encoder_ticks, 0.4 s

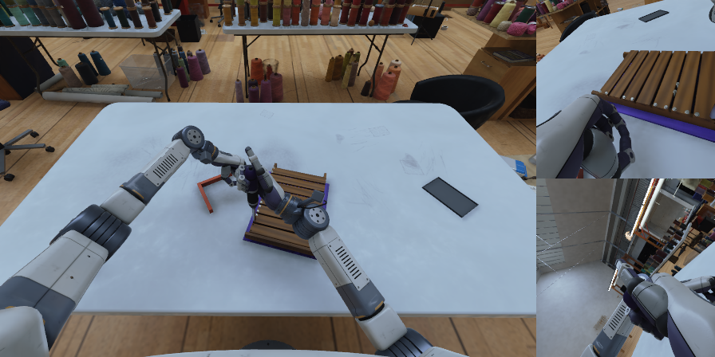R joints 8 8 -30 101 115 -30 -5, 466 93 251, -19 95 26, 97 14 19, 0, tips 67 95 78, 21 36 76, 5 35 74, -11 33 70, -29 45 71. L joints 50 22 -46 59 84 -73 -38, 606 96 55, -31 -17 -94, -49 87 0, 0, tips 18 -41 106, 20 -52 107, 7 -45 62, -10 -43 56, -22 -42 51. Torso joints 700. Base. Head 0 49. Camera 127 0 648, 65 0 -76, 0 -100 0
2137,2143,1707,3202,3359,1709,1993,0,67,95,78,21,36,76,5,35,74,-11,33,70,-29,45,71,2616,2294,1527,2719,3002,1220,1621,0,18,-41,106,20,-52,107,7,-45,62,-10,-43,56,-22,-42,51,700,0,0,2048,2049,2610

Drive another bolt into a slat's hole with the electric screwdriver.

2133,2137,1710,3194,3362,1702,1983,0,64,96,80,21,36,71,5,37,66,-11,36,63,-29,44,69,2617,2293,1527,2717,3003,1220,1619,0,19,-46,103,20,-48,105,7,-45,62,-10,-43,56,-21,-41,51,700,0,0,2048,2050,2610
